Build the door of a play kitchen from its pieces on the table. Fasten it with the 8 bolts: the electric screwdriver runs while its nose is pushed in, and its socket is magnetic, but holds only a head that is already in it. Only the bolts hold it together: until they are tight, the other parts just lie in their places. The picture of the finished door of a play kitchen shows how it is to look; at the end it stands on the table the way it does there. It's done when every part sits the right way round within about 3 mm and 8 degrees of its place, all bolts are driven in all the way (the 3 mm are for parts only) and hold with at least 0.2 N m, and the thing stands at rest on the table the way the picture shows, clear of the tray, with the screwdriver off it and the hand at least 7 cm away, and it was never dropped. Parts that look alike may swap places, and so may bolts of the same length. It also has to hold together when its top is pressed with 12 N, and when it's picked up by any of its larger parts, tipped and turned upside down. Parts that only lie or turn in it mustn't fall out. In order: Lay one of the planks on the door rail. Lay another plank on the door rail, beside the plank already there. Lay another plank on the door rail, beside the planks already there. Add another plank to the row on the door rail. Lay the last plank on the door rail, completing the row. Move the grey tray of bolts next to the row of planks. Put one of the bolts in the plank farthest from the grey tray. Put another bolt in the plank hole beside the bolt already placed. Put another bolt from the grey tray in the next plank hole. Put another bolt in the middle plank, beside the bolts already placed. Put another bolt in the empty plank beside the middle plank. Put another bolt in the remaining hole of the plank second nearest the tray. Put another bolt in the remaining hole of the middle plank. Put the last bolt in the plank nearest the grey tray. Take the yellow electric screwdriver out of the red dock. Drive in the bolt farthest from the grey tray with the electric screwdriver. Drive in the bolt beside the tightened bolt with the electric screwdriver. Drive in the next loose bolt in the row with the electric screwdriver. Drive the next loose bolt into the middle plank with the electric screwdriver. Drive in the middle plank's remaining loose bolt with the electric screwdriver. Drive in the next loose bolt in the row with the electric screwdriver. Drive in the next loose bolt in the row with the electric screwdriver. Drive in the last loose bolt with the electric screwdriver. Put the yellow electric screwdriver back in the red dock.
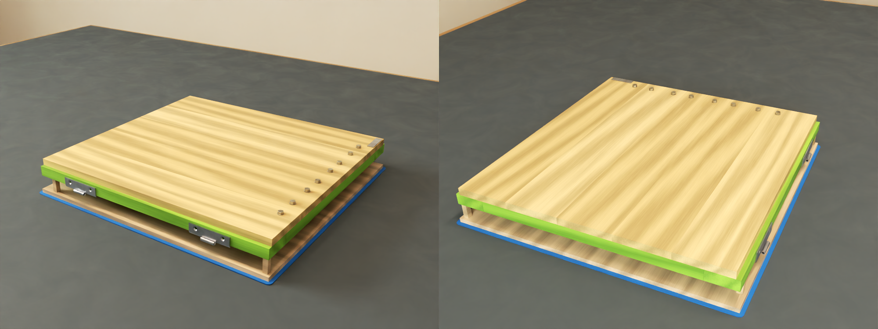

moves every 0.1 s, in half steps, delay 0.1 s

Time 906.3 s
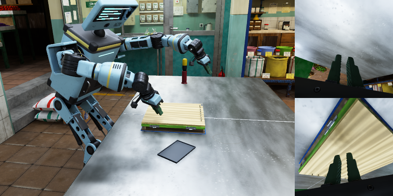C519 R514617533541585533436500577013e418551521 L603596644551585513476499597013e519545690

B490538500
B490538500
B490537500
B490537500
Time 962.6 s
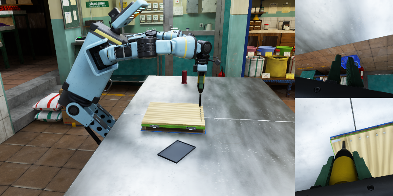C519 R573597572500600499482499402037e500539547 L603596751538585537431500572013e508545748

hold
hold
hold
hold
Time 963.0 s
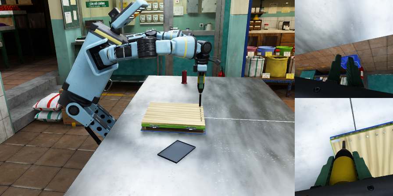C519 R573597572500600499481499402037e500539547 L603596751538585537431500572013e508545748

hold
hold
hold
Re510658490
hold
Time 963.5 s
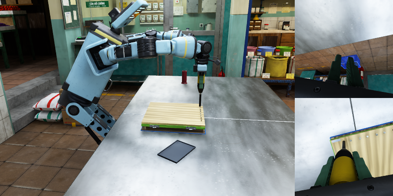C519 R573597572500600499481499402037e500539547 L603596751538585537431500572013e508545748

hold
R499514486514506499500
hold
hold
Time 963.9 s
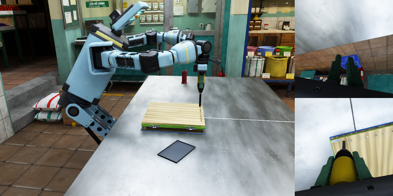C519 R573597572499600498482498402037e502557547 L603596751538585537431500572013e508546749

hold
hold
hold
hold
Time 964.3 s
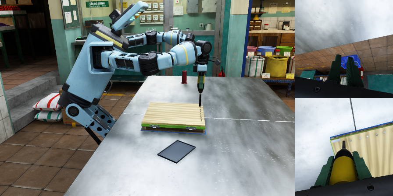C519 R573597572500600499481499402037e502558546 L603596751538585537431500572013e508546749

hold
hold
hold
hold
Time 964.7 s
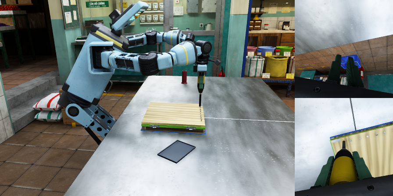C519 R573597572500600500481500402037e502558546 L603596751538585537431500572013e508546749

hold
hold
hold
hold
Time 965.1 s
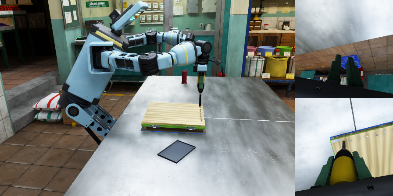C519 R573597572500600500481500402037e502558546 L603596751538585537431500572013e508546749

hold
hold
hold
hold
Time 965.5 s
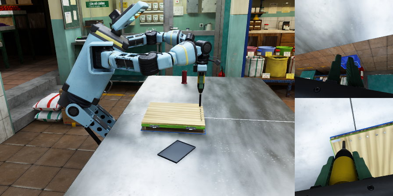C519 R573597572500600500481500402037e502558546 L603596751538585537431500572013e508546749

hold
hold
hold
hold
hold
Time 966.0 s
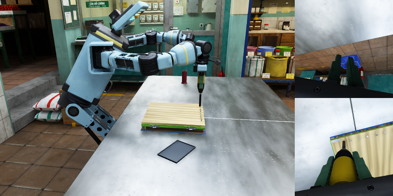C519 R573597572500600500481500402037e502558546 L603596751538585537431500572013e508546749

hold
hold
hold
hold
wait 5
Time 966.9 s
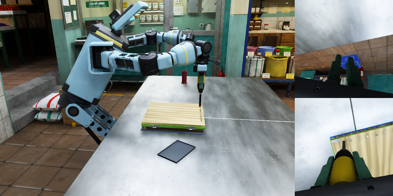C519 R573597572500600500481500402037e502558546 L603596751538585537431500572013e508546749

hold
hold
hold
hold
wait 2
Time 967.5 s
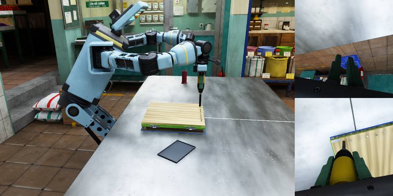C519 R573597572500600500481500402037e502558546 L603596751538585537431500572013e508546749

hold
hold
hold
hold
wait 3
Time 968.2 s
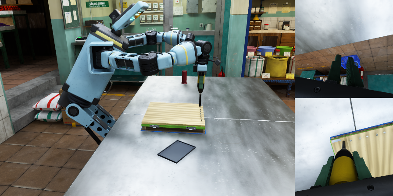C519 R573597572500600500481500402037e502558546 L603596751538585537431500572013e508546749

hold
hold
hold
hold
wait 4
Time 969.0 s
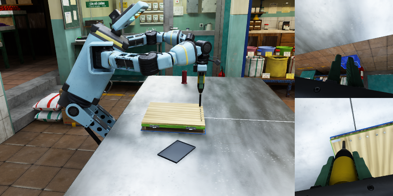C519 R573597572500600500481500402037e502558546 L603596751538585537431500572013e508546749

hold
hold
hold
hold
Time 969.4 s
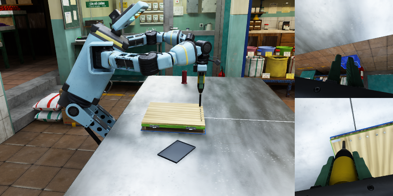C519 R573597572500600500481500402037e502558546 L603596751538585537431500572013e508546749

hold
hold
hold
hold
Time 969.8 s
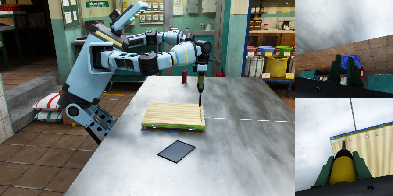C519 R573597572500600500481500402037e502558546 L603596751538585537431500572013e508546749

hold
hold
hold
hold
hold
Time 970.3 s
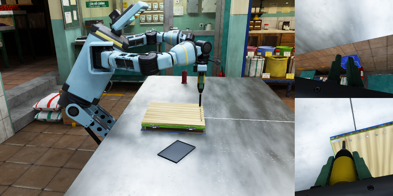C519 R573597572500600500481500402037e502558546 L603596751538585537431500572013e508546749

hold
hold
hold
hold
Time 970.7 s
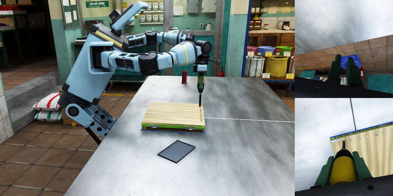C519 R573597572500600500481500402037e502558546 L603596751538585537431500572013e508546749

hold
hold
hold
hold
hold
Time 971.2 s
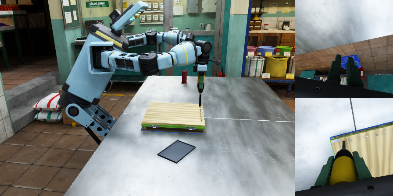C519 R573597572500600500481500402037e502558546 L603596751538585537431500572013e508546749

hold
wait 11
R500512500
R500506500
R500498500
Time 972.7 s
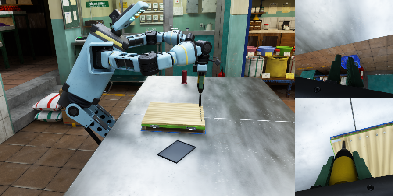C519 R573597572500600499481499402037e502558546 L603596751538585537431500572013e508546749

R498488501
R498482497
R497472492
R495476484
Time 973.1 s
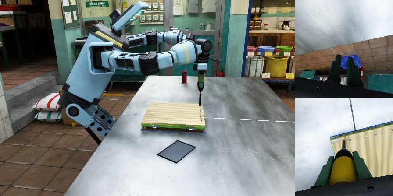C519 R573594571500600500481500402037e502557546 L603596751537585537431500572013e508546749

R494490472
R496498471
R497502482
R499502496
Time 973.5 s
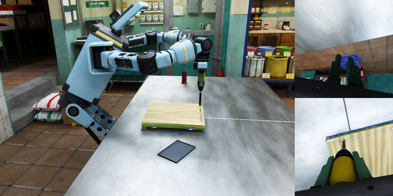C519 R571593566500600500481500402037e500556544 L603596751538585537431500572013e508546749

R500500500
hold
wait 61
R500502500
R502508499
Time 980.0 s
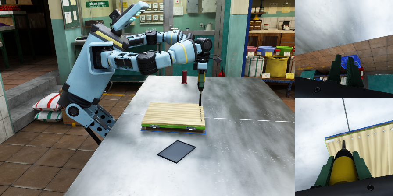C519 R571593566500600500481500402037e500556544 L603596751537585537431500572013e508546749

R502510499
R500512500
R500514500
R500512500
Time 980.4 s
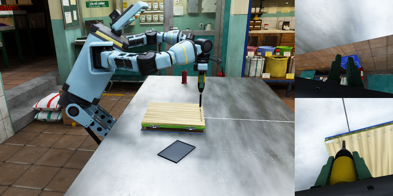C519 R572595566500600500481500402037e500557544 L603596751538585537431500572013e508546749

R500510500
R500510500
R500510500
R500512500
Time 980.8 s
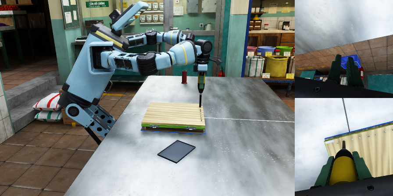C519 R572595566500600500481500402037e500557544 L603596751538585537431500572013e508546749

hold
R500512500
hold
R500512500
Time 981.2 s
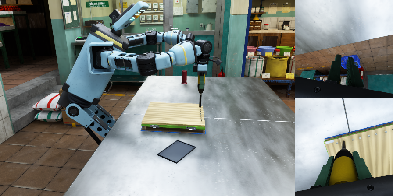C519 R572596566500600500481500402037e500557544 L603596751538585537431500572013e508546749

hold
R500512500
R500514500
hold
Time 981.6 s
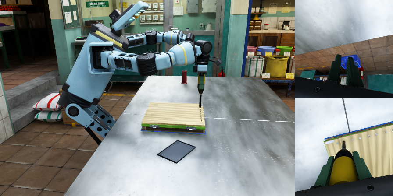C519 R572596566500600499481499402037e500557544 L603596751538585537431500572013e508546749

hold
hold
hold
hold
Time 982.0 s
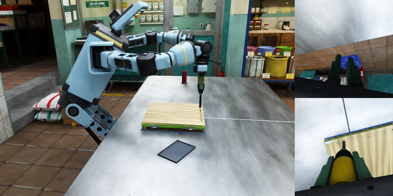C519 R572596566500600499481499402037e500557544 L603596751538585537431500572013e508546749

R500514500
hold
hold
hold
